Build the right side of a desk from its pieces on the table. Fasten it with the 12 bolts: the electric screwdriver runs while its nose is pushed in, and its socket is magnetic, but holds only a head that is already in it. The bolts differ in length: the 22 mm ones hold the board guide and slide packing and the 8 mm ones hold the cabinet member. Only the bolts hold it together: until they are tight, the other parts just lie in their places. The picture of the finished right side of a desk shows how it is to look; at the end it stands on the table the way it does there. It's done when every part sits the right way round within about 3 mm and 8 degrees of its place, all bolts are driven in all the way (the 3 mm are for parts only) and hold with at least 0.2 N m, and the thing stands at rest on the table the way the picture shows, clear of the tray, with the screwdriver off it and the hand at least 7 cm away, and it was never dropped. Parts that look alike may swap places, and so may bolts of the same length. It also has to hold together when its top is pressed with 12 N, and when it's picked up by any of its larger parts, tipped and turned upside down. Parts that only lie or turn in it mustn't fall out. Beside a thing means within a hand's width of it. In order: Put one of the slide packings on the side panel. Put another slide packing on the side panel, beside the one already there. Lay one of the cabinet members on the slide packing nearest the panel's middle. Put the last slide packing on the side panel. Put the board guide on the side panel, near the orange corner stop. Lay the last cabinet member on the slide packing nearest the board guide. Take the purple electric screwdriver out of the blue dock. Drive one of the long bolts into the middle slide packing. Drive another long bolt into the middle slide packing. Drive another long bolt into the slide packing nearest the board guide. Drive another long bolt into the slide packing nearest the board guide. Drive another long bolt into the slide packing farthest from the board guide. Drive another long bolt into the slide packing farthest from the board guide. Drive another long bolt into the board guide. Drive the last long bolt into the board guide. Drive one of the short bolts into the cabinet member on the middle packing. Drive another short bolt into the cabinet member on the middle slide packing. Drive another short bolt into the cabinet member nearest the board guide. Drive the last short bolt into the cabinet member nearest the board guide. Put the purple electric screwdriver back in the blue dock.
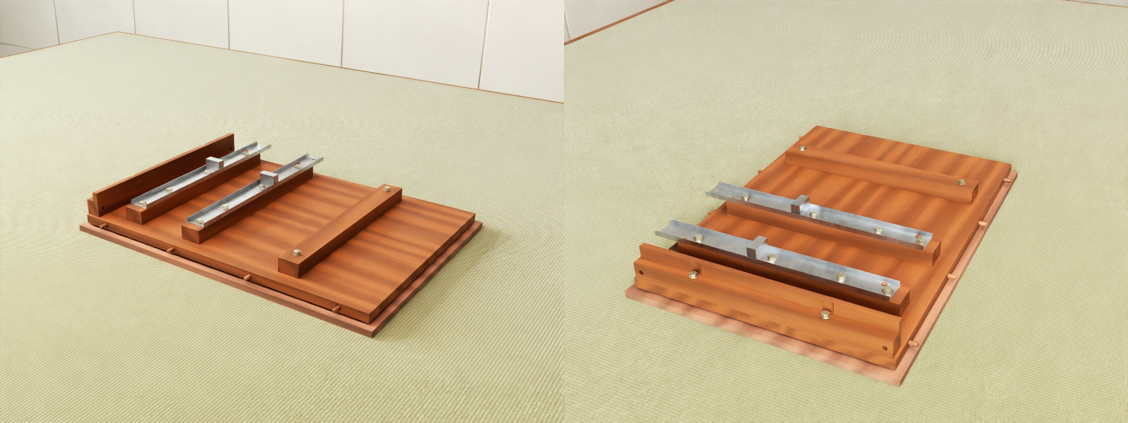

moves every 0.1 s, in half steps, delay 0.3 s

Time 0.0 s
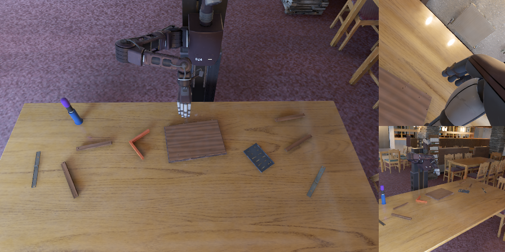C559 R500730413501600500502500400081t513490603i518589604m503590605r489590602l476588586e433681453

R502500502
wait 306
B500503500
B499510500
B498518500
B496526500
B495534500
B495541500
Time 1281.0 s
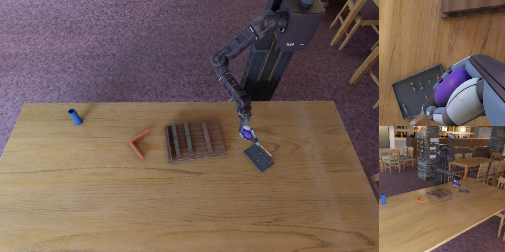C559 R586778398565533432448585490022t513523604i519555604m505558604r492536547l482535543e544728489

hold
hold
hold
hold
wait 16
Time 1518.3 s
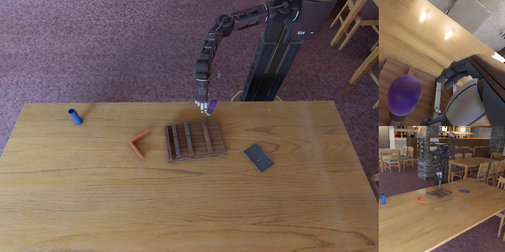C559 R522746427511599498486500401055t513505605i520574606m505573606r492534555l482533550e546689511

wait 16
R504498500
R506498502
R510496502500500504500
R514496506498500508500
R520494510498500510500
R526494512498500512500
R528492512496500512500
R528492512496500514500
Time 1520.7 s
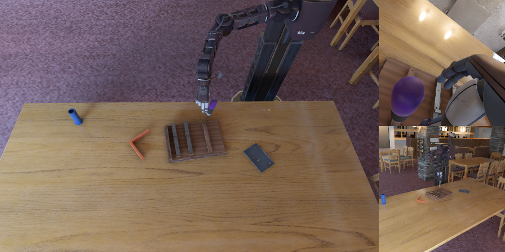C559 R524746427508600498486499401055t513505605i520574606m505573606r492534555l482533550e545687514

R528494512496500514500
R526498510496500512500
R522502508498500508500
R516508504498500506500
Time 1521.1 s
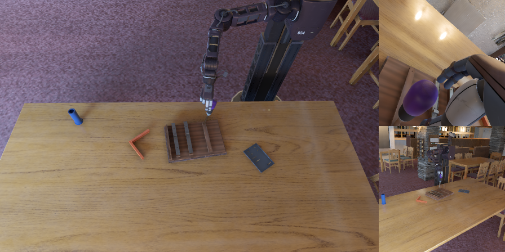C559 R529744430498600495487495401056t513505605i520574606m505573606r492534555l482533550e544685519

R512514502498500504500
R508520500
R504520500
R502520500
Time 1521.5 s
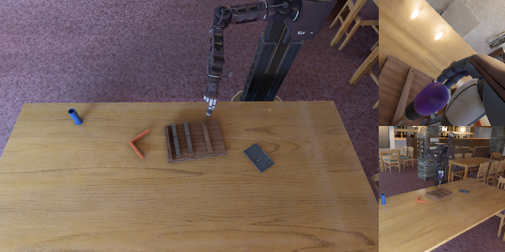C559 R532745431493600494487493401056t513505605i520574606m505573606r492534555l482533550e544684521

R504518500
R504516500
R504512500
R502508500
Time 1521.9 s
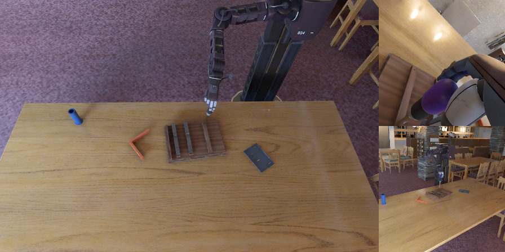C559 R532750430493600493487492401056t513505605i520574606m505573606r492534555l482533550e544685520

R502506500
hold
hold
R504498500
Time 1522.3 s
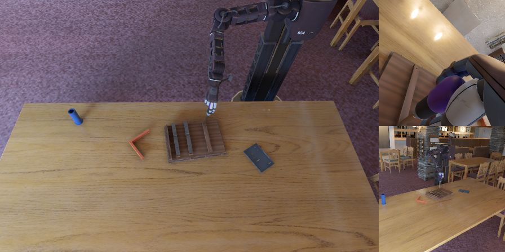C559 R532752430493600493487492401056t513505605i520574606m505573606r492534555l482533550e544686519

hold
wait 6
R502500500
R502502500
R504504500
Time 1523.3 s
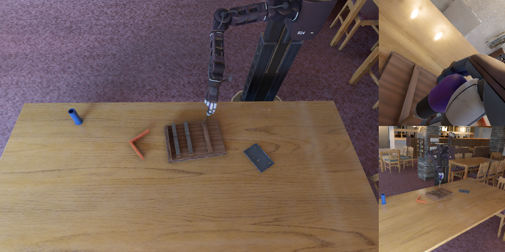C559 R532752430493600493487492401056t513505605i520574606m505573606r492534555l482533550e544686519

R504506500
R504508498
R504510498
R504510500
R502508500
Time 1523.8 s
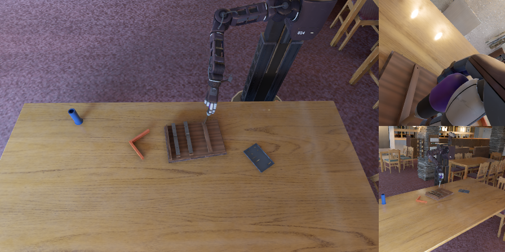C559 R532753430493600493487492401056t513505605i520574606m505573606r492534555l482533550e544687519

R502506500
R502506500
R502506502
R500508502
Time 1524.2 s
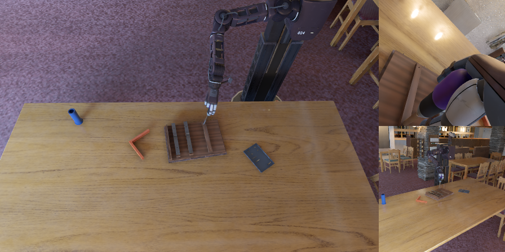C559 R532755430493600493487492401056t513505605i520574606m505573606r492534555l482533550e545687518

R500510500
R500510500
R502498500
hold
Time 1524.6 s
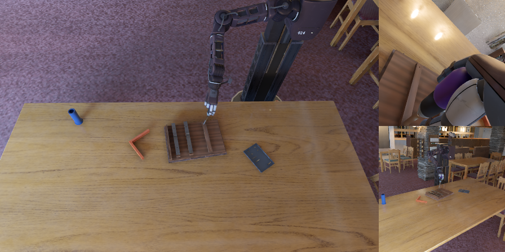C559 R532756430493599493487492401056t513505605i520574606m505573606r492534555l482533550e545688517

hold
hold
hold
hold
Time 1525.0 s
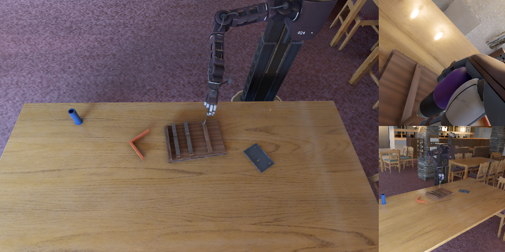C559 R532756430493599493487492401056t513505605i520574606m505573606r492534555l482533550e545688518

R502502502
Rt500505500i500496500m500495500
R502504502
Ri500496500
Rt500503500i500499500m500498499
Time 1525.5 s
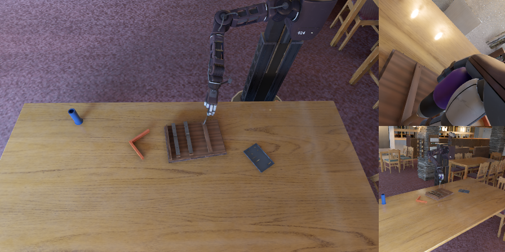C559 R532756430493599493487492401054t513506605i520573606m505572606r492534555l482533550e545688518

Rt500508500i500496500m500496499r500500499l500500499
Rt501513498i499494499m500493498r500500497l500500498
Rt501513498i499493499m500493499
Rt501515497i499491499m500491499r500500498l501500498
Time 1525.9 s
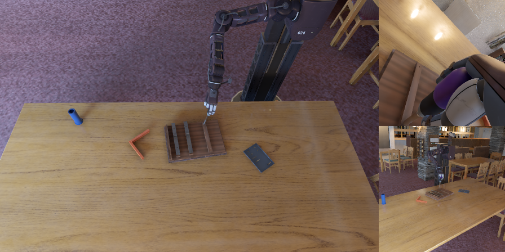C559 R532756430493599493487492401043t513512605i520569606m505567605r492534555l482533550e545688518

Rt500509498i500494499m500494499r500500498l501500498
Rt500511497i500495499m500495499r500500498
Rt500511497r500500498l500500498
Rt501515496i500495499m500492498r500500498l500500498
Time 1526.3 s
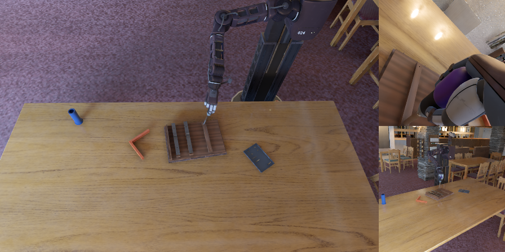C559 R532756430493600493487492401024t514522604i519559604m505559604r492534552l483533547e545688518

Rr500500498
Rr500500498l500501498
hold
Rr499501499
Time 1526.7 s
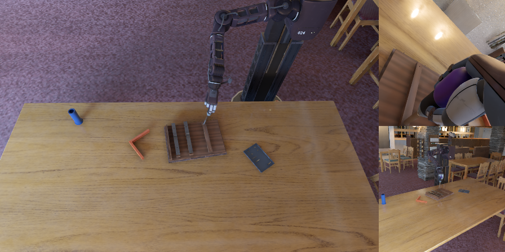C559 R532756430493600493487492401023t514522604i520557604m505558604r492534550l483533545e545688518

Ri499496500l500501499
Rt501516496
Rr500501499
Rl500501500
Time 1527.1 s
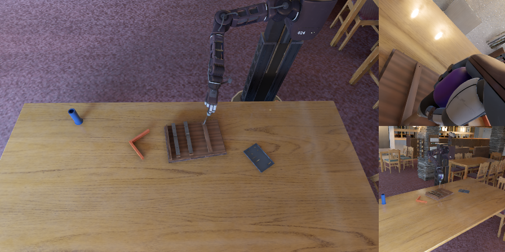C559 R532756430493600493487492401023t514522604i519557604m505558604r492534548l482534543e545688518

Rr500501499
hold
Rr500501500
hold
hold
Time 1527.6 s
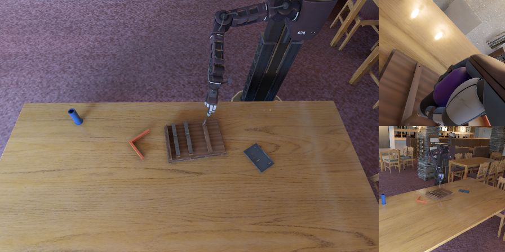C559 R532756430493600493487492401023t514522604i519557605m505558604r492535547l482536543e545688518

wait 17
R500502498502500500500
R494502498502500496500
R486500498502500490500
R480500494504500486500i500495499
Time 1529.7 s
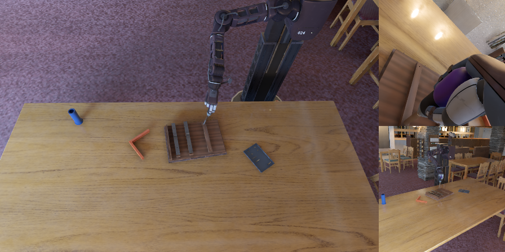C559 R532756430493600494487493401023t514522604i519557605m505558604r492536547l482536543e545688517

R478498494504500484500
R476500494504500482500
R476500496502500482500
R482498496502500486500t500515495
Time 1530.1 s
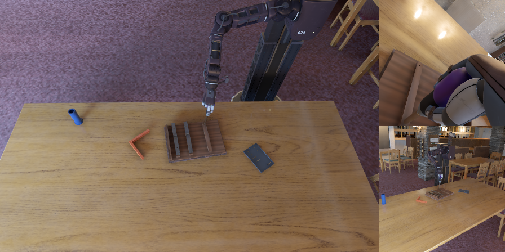C559 R529755429501600496486496401023t514523604i520557605m505558604r492536547l482536543e545689515

R488498496502500490500
hold
hold
hold
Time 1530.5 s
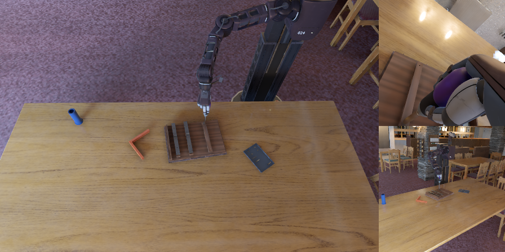C559 R525755429512599498486500401023t514523604i520557605m505558604r492536547l482536543e546691512

R502500500
hold
hold
hold
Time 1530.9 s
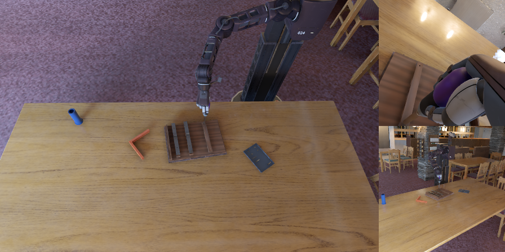C559 R525755428512599498486500401023t514522604i520557605m505558604r492536547l482536543e547691511

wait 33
Ri499495499
hold
hold
hold
hold
hold
hold
hold
hold
hold
hold
hold
hold
Rt500520494i499493498m500490497
Rt501528488i498488496m500486495l500499500
Rt502529487m499485494
Rt502532486i499486496m499483494
R502504500
R502518500
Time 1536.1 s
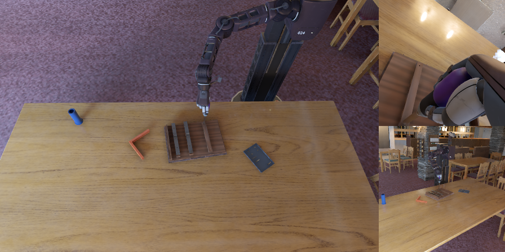C559 R525755428512599498486500401022t514523604i519557605m506558604r492536547l482535543e547691511

R502532500
R502528500
R502526502t505532486
Rt510531487
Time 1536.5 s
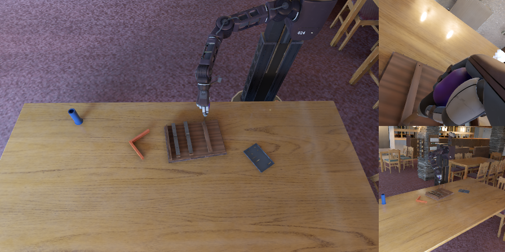C559 R525756428512599498486499401021t514523604i520555605m506557605r492536547l482535543e547692511

R498524498
hold
R500520498i497489496
R502508498
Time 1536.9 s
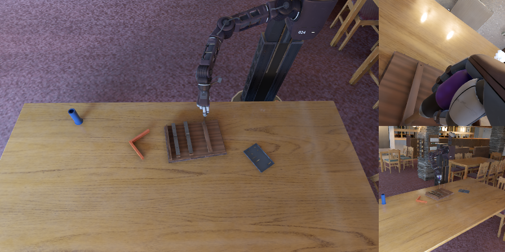C559 R525756429512599498487499401019t502523603i521552604m507558605r491537547l482535543e547693510

R502496498t509532487
R502494498
hold
hold
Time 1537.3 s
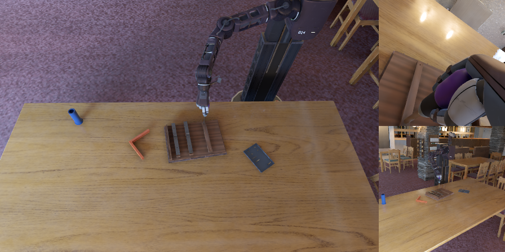C559 R525756429513599498486500401021t507522603i520554605m506557605r492536547l482535543e547692511

hold
Rt506532486
Rt506530488i498488496m499485494
Rt505526491i498490497m499486495
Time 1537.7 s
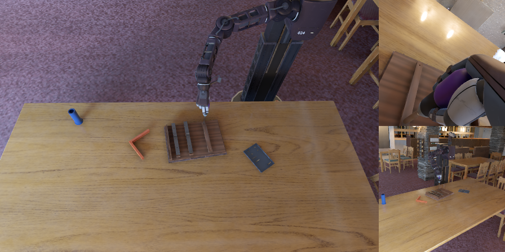C559 R525755429512599498486500401021t508522604i520555605m506557605r492536547l482535543e547692511

Rt504519495i499493498m499490497
Rt501507499i499498499m500496499
Rt500499500i500501500m500501500
Rt500497500i500503500m501503500
hold
R502502500m500502500
Rt501496500i500503500m500502500r500499501l500500501
Rt503496500r500500503l501498502
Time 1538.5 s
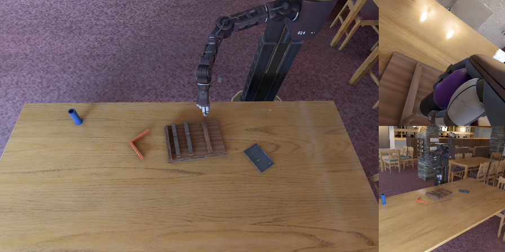C559 R525755428512599498486500401028t508519604i520558605m506560606r492536547l482535543e547692511

Rt503498500i500503500r500498505l501499504
Rt503500500r500499503l500499503
Ri499502501m499501500r500498503
R504502500500500498500r500499503l500500501
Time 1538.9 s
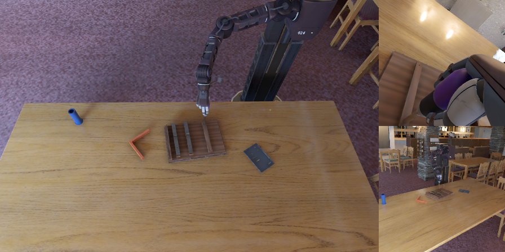C559 R524755428512599498486500401033t510515604i520561605m506562606r492535550l482533545e547692511

R504502500500500496500r500499503l500500501
Rl500500501
R504502500500498496500r500500502l500500501
Rr500501502l501500502
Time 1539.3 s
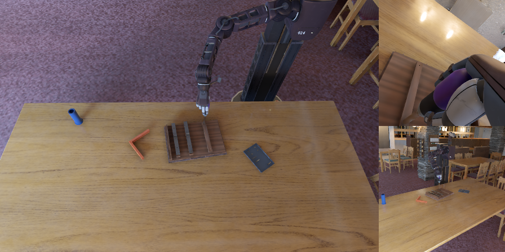C559 R525755428513599498486500401034t512516604i520563606m505563606r492533554l482533547e547692511

R504502500l501500502
hold
Ri500498499m500499499
Rt501505500i500496499m500497499r500500499
